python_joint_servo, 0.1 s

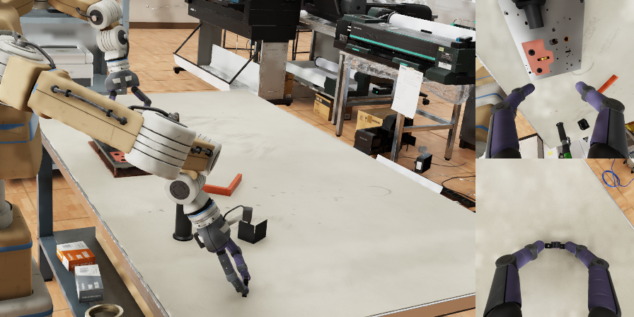R joints 72 51 -97 104 -65 -50 -102, 446 -400 784, 47 -29 -84, -52 -85 0, 33, tips 0 -25 146, 0 24 147. L joints 112 52 -120 102 -57 11 -47, 437 310 903, 17 -24 -96, 97 -13 20, 68, tips 0 43 146, 0 -42 147. Torso joints 474. Base. Camera -146 -1447 1457, 44 83 -33, 89 -44 8
right.servo_j([1.264, 0.898, -1.686, 1.817, -1.132, -0.866, -1.779])
right.gripper.move(0.033)
right.move_thumb(0.000, -0.025, 0.146)
right.move_index(0.000, 0.024, 0.147)
left.servo_j([1.958, 0.904, -2.088, 1.788, -0.994, 0.183, -0.823])
left.gripper.move(0.068)
left.move_thumb(0.000, 0.043, 0.146)
left.move_index(0.000, -0.042, 0.147)
torso.move(0.474)
base.move(0.000, 0.000, 0.000)

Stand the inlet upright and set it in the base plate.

right.servo_j([1.264, 0.898, -1.686, 1.817, -1.131, -0.866, -1.780])
right.gripper.move(0.023)
right.move_thumb(0.000, -0.020, 0.146)
right.move_index(0.000, 0.018, 0.147)
left.servo_j([1.957, 0.904, -2.088, 1.788, -0.993, 0.184, -0.823])
